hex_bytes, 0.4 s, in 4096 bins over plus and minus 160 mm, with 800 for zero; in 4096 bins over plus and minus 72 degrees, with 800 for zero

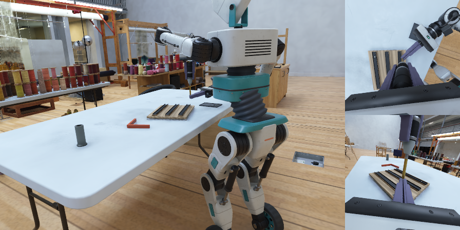R 119 317 1616, -87 15 -46, -47 0 88, 1. L 111 183 1611, 0 100 0, 99 0 -12, 37. Base. Camera 409, -1 26 96, 100 5 0

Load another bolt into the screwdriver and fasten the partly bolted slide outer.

800800800800800800FFF7FB8008027FC7F87A3EB9800800800
